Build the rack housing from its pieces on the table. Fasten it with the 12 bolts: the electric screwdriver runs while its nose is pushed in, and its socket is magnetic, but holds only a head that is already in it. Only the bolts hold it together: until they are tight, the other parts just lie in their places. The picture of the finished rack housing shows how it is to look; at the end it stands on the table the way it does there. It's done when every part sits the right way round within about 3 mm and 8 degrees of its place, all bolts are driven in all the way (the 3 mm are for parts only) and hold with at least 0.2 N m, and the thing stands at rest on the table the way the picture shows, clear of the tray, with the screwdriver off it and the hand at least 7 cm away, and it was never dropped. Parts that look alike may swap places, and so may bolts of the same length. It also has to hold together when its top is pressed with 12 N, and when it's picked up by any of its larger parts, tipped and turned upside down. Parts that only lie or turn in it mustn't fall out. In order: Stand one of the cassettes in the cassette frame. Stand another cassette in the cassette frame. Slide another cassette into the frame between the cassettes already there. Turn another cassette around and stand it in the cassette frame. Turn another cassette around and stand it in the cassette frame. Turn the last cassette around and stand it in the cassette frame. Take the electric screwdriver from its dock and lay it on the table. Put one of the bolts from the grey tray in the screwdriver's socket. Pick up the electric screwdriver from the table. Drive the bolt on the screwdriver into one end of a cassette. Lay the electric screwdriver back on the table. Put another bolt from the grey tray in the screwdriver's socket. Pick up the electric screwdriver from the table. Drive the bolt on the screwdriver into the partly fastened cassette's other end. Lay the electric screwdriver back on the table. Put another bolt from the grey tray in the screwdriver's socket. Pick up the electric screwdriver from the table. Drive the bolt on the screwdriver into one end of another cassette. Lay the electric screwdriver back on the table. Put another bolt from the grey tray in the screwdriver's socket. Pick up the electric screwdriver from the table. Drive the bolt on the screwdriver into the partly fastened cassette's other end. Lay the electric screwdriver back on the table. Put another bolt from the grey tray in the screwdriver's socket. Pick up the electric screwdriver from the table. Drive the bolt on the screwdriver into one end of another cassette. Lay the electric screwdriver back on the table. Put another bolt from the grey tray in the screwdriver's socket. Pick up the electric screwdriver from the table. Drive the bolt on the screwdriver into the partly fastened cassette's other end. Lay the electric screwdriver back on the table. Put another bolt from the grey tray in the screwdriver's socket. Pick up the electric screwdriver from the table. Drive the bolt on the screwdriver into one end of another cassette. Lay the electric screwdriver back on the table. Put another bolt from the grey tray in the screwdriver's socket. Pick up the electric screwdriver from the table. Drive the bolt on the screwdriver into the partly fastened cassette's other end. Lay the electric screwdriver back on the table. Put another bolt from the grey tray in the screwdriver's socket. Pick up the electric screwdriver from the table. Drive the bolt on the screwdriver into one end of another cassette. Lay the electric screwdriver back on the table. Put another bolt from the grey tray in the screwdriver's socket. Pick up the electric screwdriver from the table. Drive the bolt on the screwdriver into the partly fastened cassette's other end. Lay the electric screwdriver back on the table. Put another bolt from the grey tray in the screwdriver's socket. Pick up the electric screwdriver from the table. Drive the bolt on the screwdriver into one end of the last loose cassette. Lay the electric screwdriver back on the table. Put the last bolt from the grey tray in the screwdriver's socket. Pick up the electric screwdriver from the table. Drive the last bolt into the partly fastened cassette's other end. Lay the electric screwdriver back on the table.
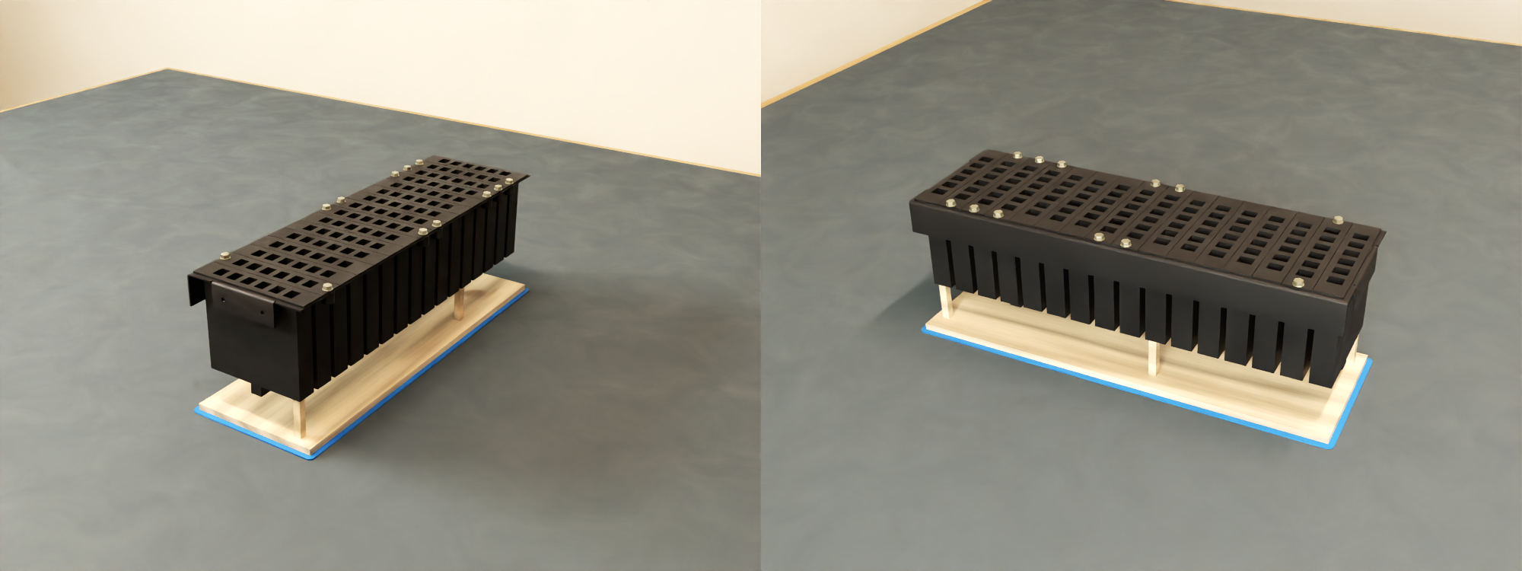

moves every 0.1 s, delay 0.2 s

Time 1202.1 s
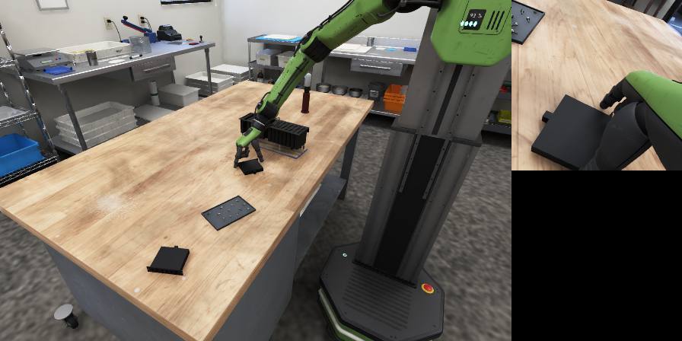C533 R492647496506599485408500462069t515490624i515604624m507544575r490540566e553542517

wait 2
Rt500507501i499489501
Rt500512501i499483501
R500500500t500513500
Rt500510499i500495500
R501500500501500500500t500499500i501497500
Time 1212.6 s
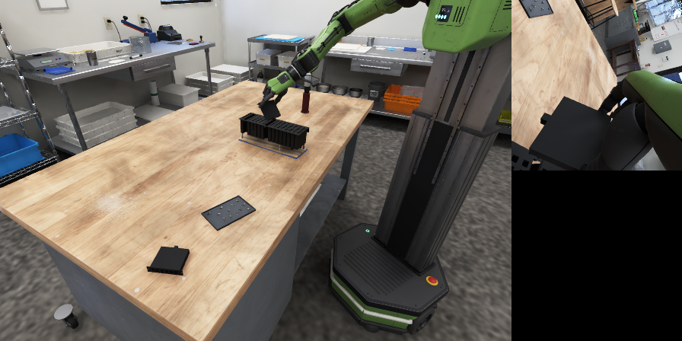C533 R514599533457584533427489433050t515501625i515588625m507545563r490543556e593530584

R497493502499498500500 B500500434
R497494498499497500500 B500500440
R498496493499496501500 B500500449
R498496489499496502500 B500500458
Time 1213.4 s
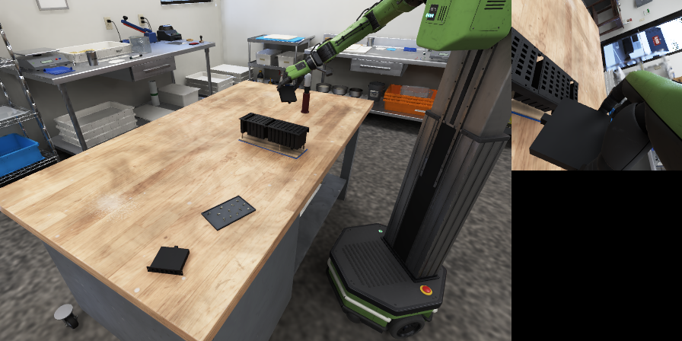C533 R535596573464584541413485452050t515501625i515588625m507545563r490543556e631528600

R496497486500495503500
R498498490500497502500
R499499494
R499499498500499501500
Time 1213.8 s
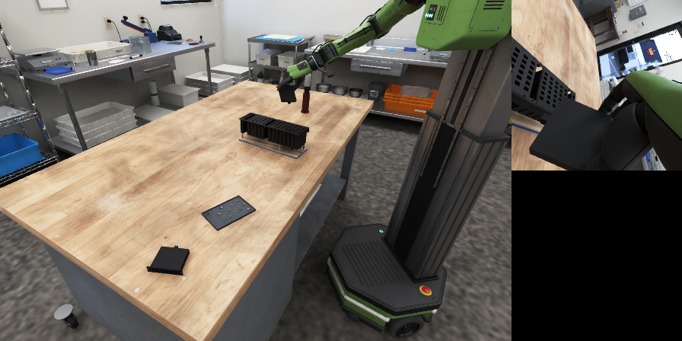C533 R534594568457582539417481448050t515501625i515588625m507545563r490543556e635534598

hold
R500500500
Rt502531498
hold
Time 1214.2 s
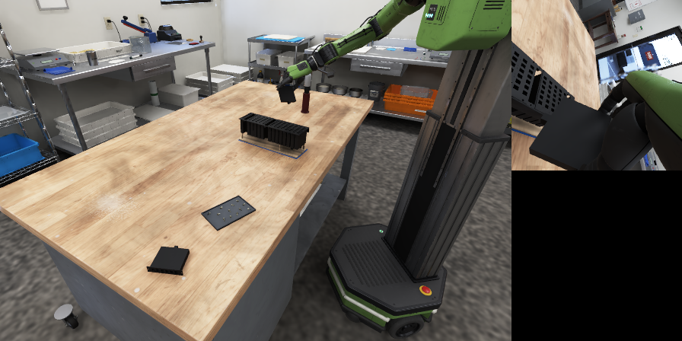C533 R534594567456581538418481447050t515501625i515588625m507545563r490543556e635536597

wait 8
R500499499
R497496495503498502500
R492493491507495504500
R488489485511493507500
R484485479513491508500
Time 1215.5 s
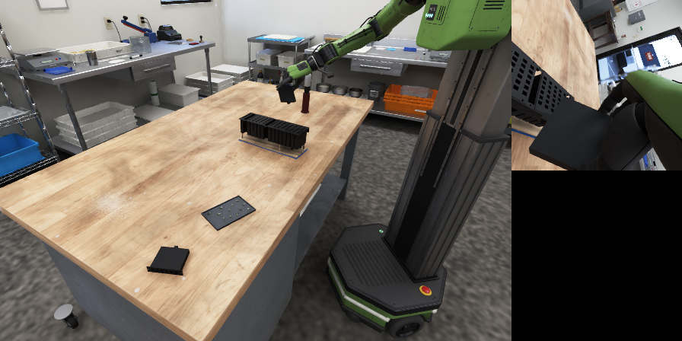C533 R533594567455580539419481445050t516501625i515588625m507545563r490543556e636537597

R482483476515490509500
R481483475516491510500
R481480475516491510500
R481476475515492510500
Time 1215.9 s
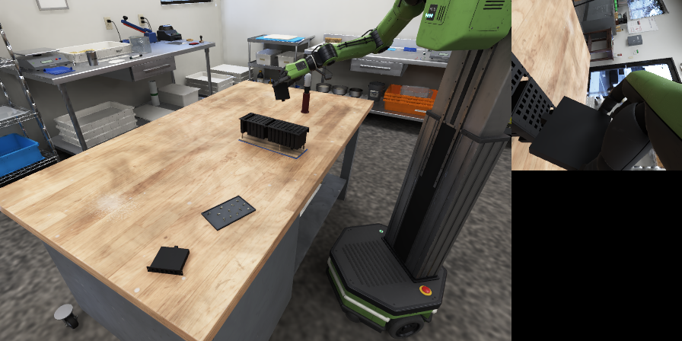C533 R526587559441566546428484432050t516501625i515587625m507545563r490543556e636550588

R484477478514493509500
R487481482512495507500
R491485486508496505500
R495489491505497504500
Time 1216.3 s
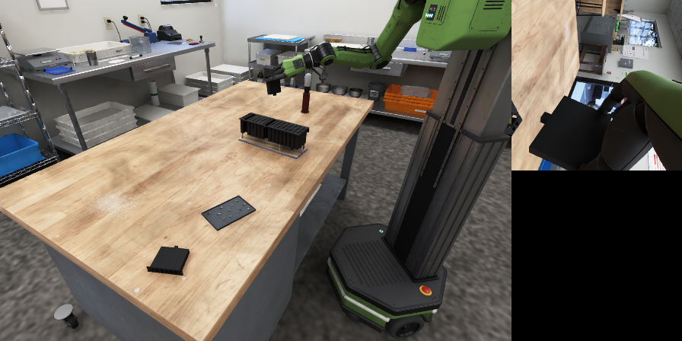C533 R518578549428546551439491422050t516501625i515587625m507545563r490543556e632563575

R498494496503499502500
R499497499
hold
hold
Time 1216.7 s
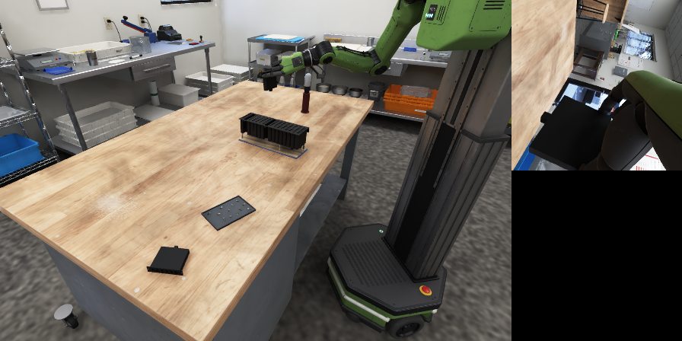C533 R515573545423537552442495419050t516501625i515587625m507545563r490543556e630567570

hold
R501502500
R501507500e500507500
R500514499e500515500
R500520499e500521500
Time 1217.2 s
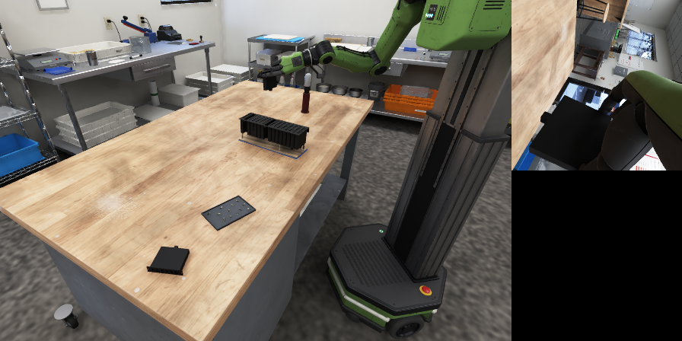C533 R515573545423537553442495419050t516501625i515587625m507545563r490543556e630567570

R500524500e500525500
R501529500e500530501
R501532500e500533501
R501533500e499537502
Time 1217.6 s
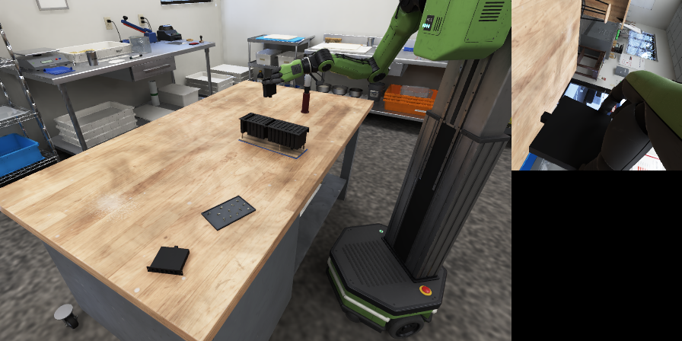C533 R515581545424537553442495419050t516501625i515587625m507545563r490543556e630575569

R501531500e497539504
R501529500e496540506
R501525500e495538508
R501520500e495534509
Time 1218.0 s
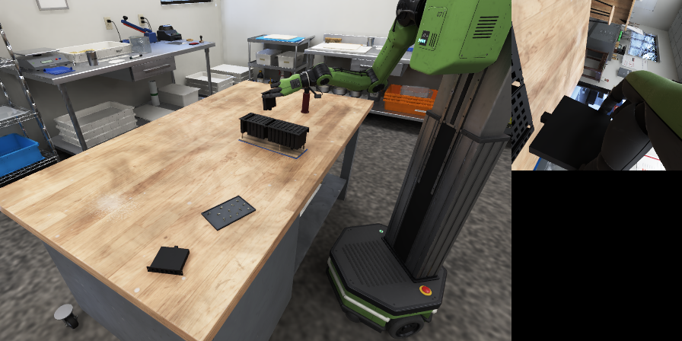C533 R514595545424538552442496418050t516501625i515587625m507545563r490543556e631586568

R501512500e495528509
R501505500e495519508
hold
hold
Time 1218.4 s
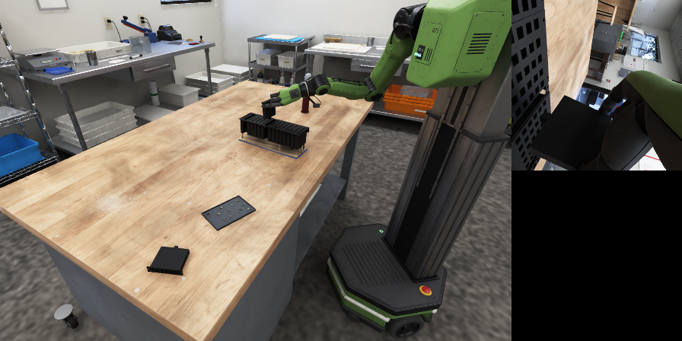C533 R514604545424538552442496418050t516501625i515587625m507545563r490543556e631596568

hold
hold
hold
hold
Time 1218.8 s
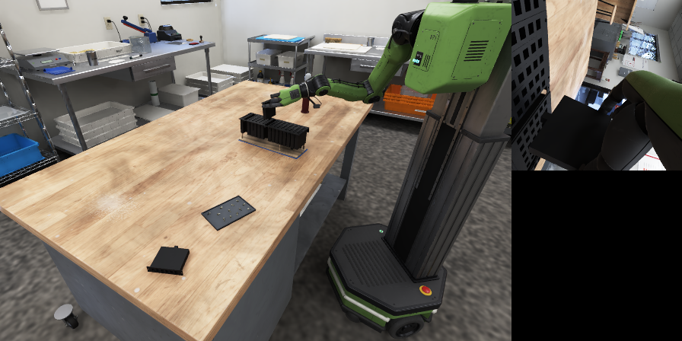C533 R515604545423537553442495419050t516501625i515587625m507545563r490543556e630598570

hold
Rt501531498
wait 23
R501501499
R501503499501500500500
R501504498
R501505498
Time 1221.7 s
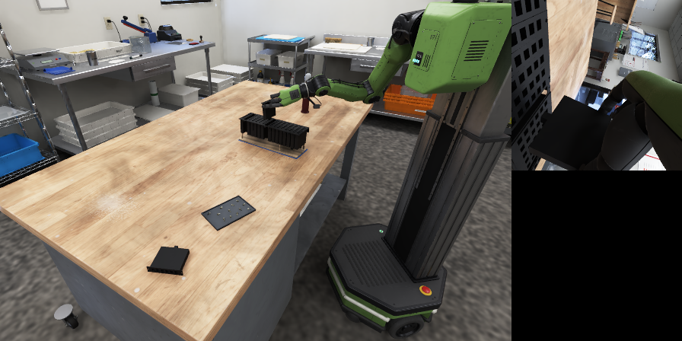C533 R515604545423537552442495419050t516501625i515587625m507545563r490543556e630599570

R501505497500500500500
R501505498
R501504499500500500500
R501505500
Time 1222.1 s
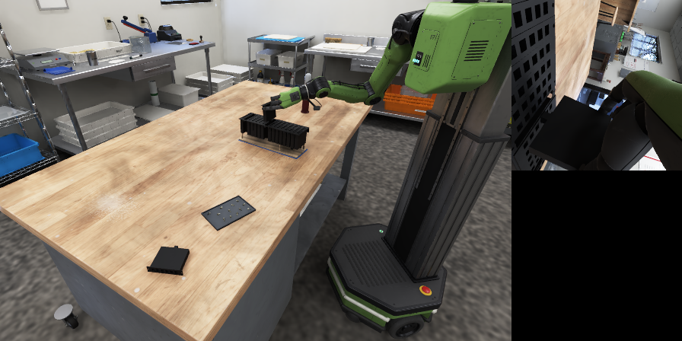C533 R515606544423537552442496418050t516501625i515587625m507545563r490543556e631600568

R500505500500500500500
R500503499
R501501499
R502500499498500500500t500531498
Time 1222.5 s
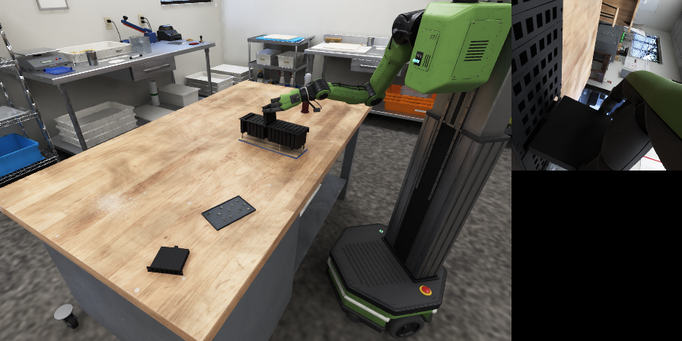C533 R515609544423538552443497418050t516501625i515587625m507545563r490543556e632600567

R502500500497500500500
R502500501496500501500
R501501502495500501500t501531498
R500501502t501531497i502470495
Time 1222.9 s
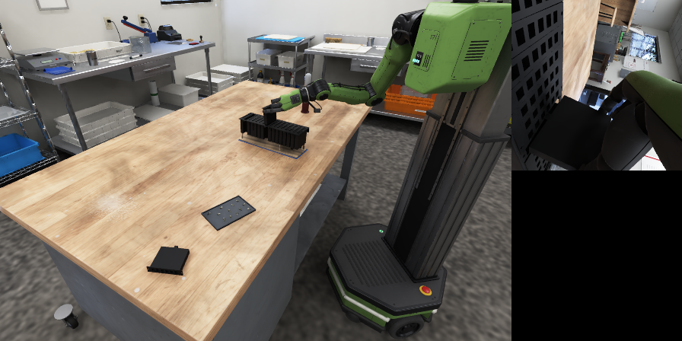C533 R516609544423539551443495418050t515501625i515587625m507545563r490543556e632600567

hold
R499500501t502530497
R499500502i503470495
R498500502t501529497i503471495
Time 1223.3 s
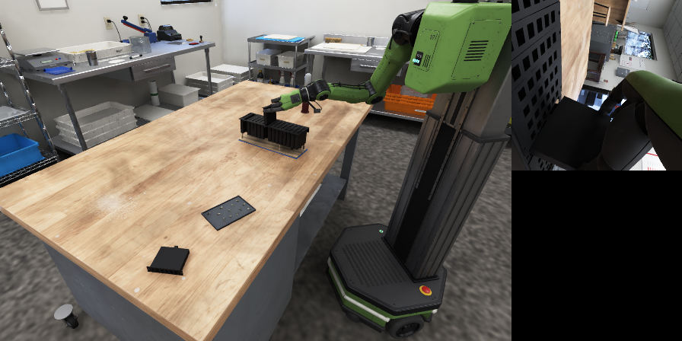C533 R516609545423541549443491419046t515504625i515584625m507545563r490543556e633599569

hold
R499501501t501528497
R500502500t501527498i503473496
R503501499
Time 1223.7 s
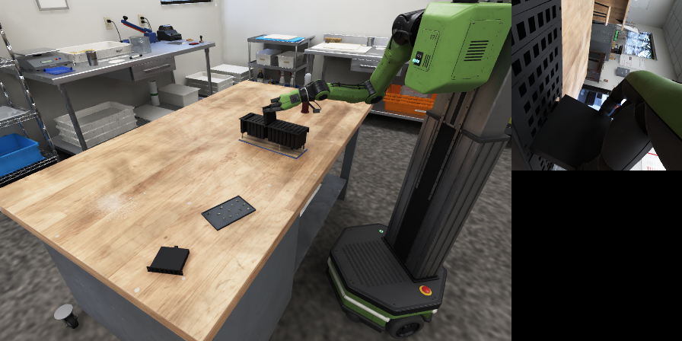C533 R515610546423540549443491419046t516504625i515584625m507545563r490543556e632599570

R505500498499500499500t500525498i502475496
R505500497
R505500497i502476497
R505499497t500524499i502477497
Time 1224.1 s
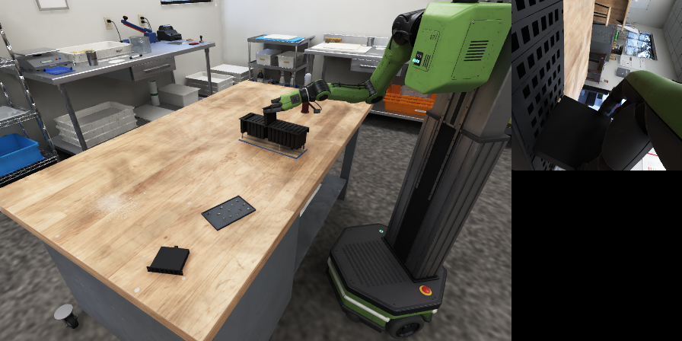C533 R516610545423541549443490419046t516504625i515584625m507545563r490543556e633598570

R504499498500500500500t500523499i502478498
Rt500522499i502479498
R501501500499501499500t500522499i502479498
Rt500523499i502478497
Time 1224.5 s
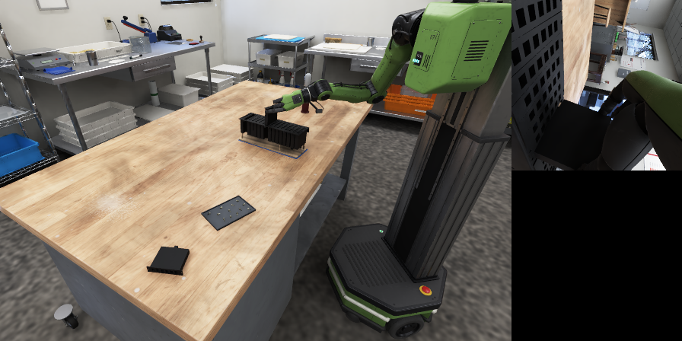C533 R518610544423542549443491418047t516503624i514584625m507545563r490543556e634598570

R501502500501499501500t501523499
R501502500501499501500
R500502499500501499500
R500502498501501499500t500523499
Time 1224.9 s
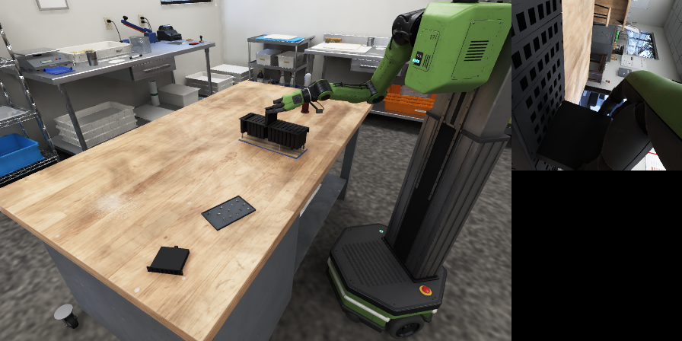C533 R518611544423542548443490418046t516503624i515584625m507545563r490543556e634598570

R500502498504499500500
R500503498505499500500i502477497
R499504498505500499500
R498504497504501498500t500524499
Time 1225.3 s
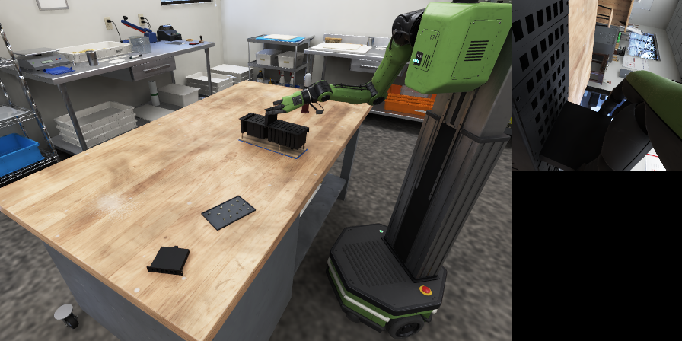C533 R518612544424542549443493418046t516503625i514584625m507545563r490543556e634600568

R498505497503501498500
R499505498503500499500i503478498
R500503499i503477497
R500501499501500500500
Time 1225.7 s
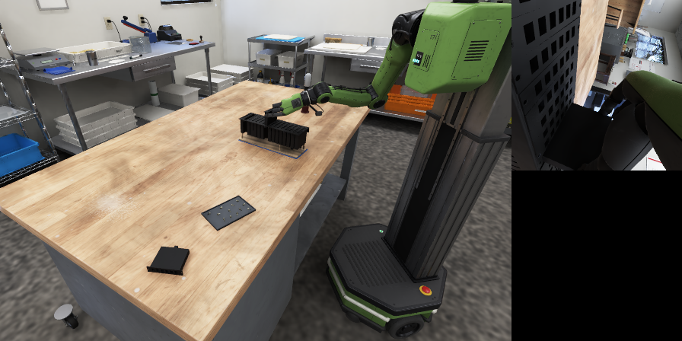C533 R517614543425540553442499418046t515503625i514584625m507545563r490543556e634602563

Rt501526498i502474496
Rt501527498
hold
Rt501526498
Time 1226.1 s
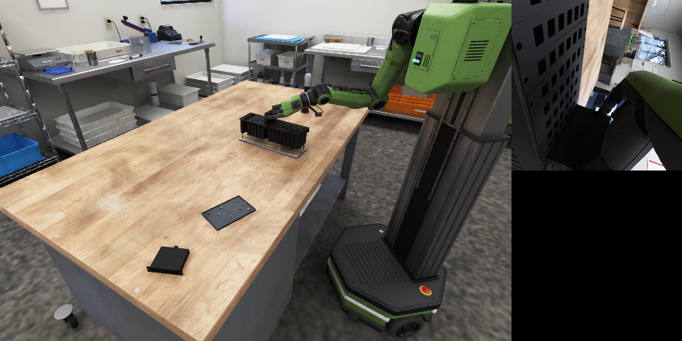C533 R517614542425539553443501418046t515503625i516584625m507545563r490543556e634603562

R501501500i502475496
R501505500e500506501
R500508500t501525498
R500508500e499511501
R500509500i502476497
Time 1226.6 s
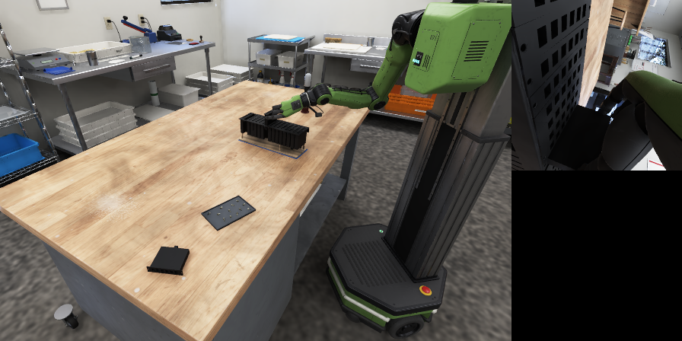C533 R517615542425539553443501418046t515503624i516584625m507545563r490543556e634604562

R501509499t500523499i501477497e500512501
R500508499
R500507500t501522499i501478497e500509501
R500504500
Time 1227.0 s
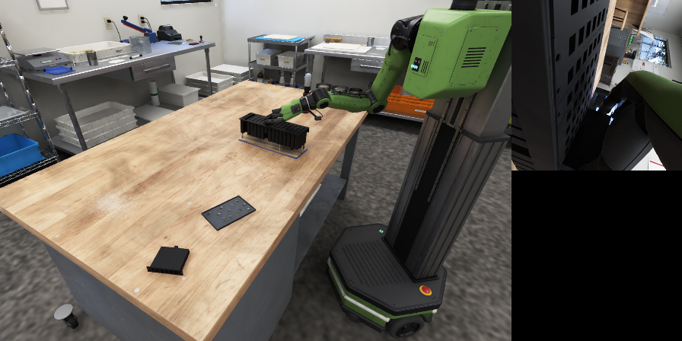C533 R517619542425539553443501418046t515503624i516584625m507545563r490543556e634608562

Rt501521499i502479498
hold
hold
hold
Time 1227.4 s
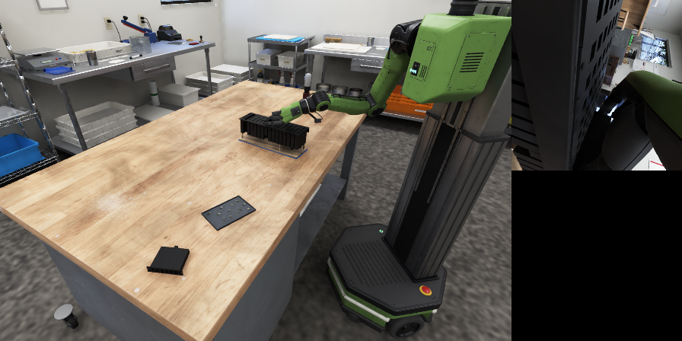C533 R517622542425539553443501418046t515503624i515584625m507545563r490543556e634611562

Rt500521499
hold
Rt501520500i501480498
R500500500t500509501i500491500
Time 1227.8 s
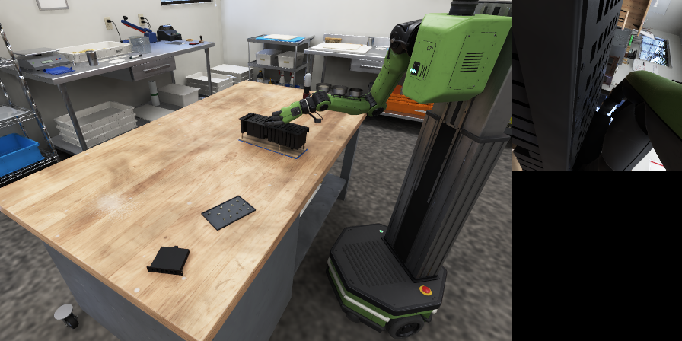C533 R517622542425539553443501418046t515503624i515584625m507545563r490543556e634611562

Rt500499500i500501500m500500501
R500501500499500500500t500498500i500502500
Rt500497500i500503500
R502500499t500497500i500504500
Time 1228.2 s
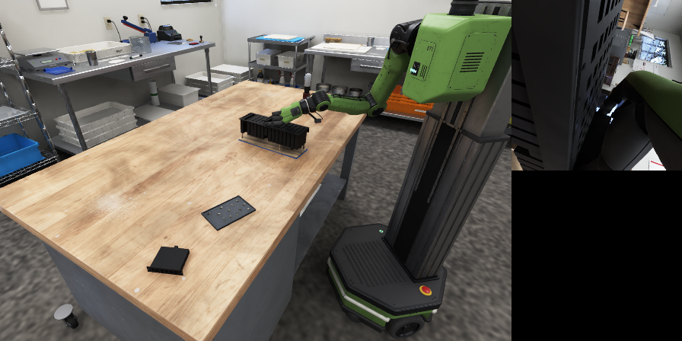C533 R517622542425539553443501418048t516502625i515585626m507545563r490543556e634611562

R503500498500500499500t499492500i500510500m500499503r500499503
R504500497i500511500m500499507r500498506
R503500497t499495499i500510499m500499507r500498507
R503500498499500499500m500500508r500499507
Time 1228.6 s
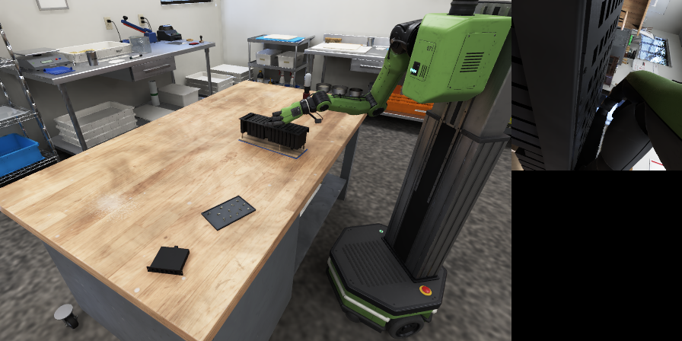C533 R518622542425540553442501418056t516497625i515591626m507545564r490542557e634611562

R503500498t500503501i500497501m500500504r500500504
R504500498i500495501m500500501r500500501
R504500497t500504501i500494501m500500498r500500498
R504498497t500502500i500498500
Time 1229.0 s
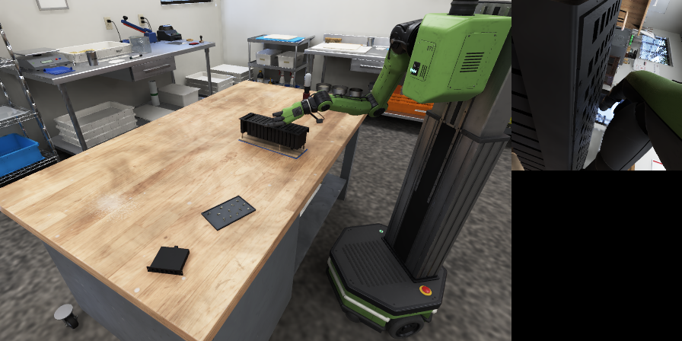C533 R519622541426541553442500418064t515493624i515600625m507544574r490540565e635611562

R503496498t500499500i500503500m499500500r499500500
R503493499t500493498i500509498m500500502r500500502
R502491499t500493498i500508498
R501489499
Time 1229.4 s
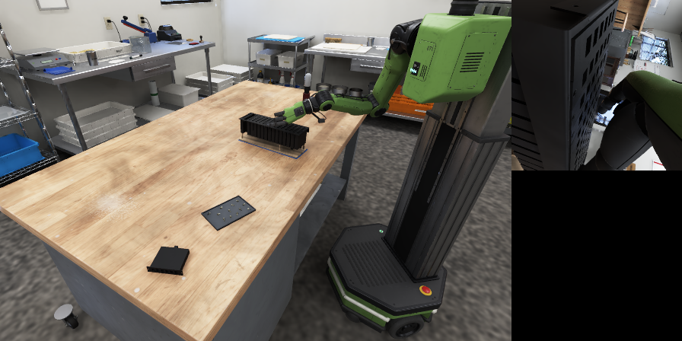C533 R521621540426542552443500418059t515496625i515596626m506544572r490540564e636611562

R499486500501500501500m500500501
R499490500
Ri500503499
R500499500
